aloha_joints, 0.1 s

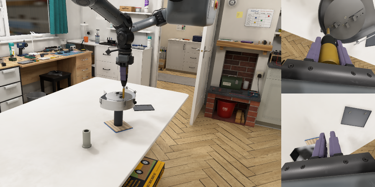R joints 61 36 -89 88 -71 -23 -8, 450 -199 252, 0 0 -100, -57 -82 0, 13. L joints 84 18 -116 118 -67 -17 22, 306 70 322, 0 0 -100, 25 -97 0, 36. Torso joints 687. Base. Camera -238 1133 652, 36 -87 -33, -91 -40 6
[1.464, 0.321, -2.031, 2.053, -1.172, -0.305, 0.376, 0.38, 1.064, 0.630, -1.561, 1.532, -1.247, -0.393, -0.132, 0.13, 0.687, 0.000, 0.000, 0.000]

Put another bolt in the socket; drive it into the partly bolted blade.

[1.470, 0.312, -2.042, 2.050, -1.164, -0.304, 0.379, 0.29, 1.063, 0.630, -1.561, 1.531, -1.247, -0.393, -0.133, 0.13, 0.687, 0.000, 0.000, 0.000]
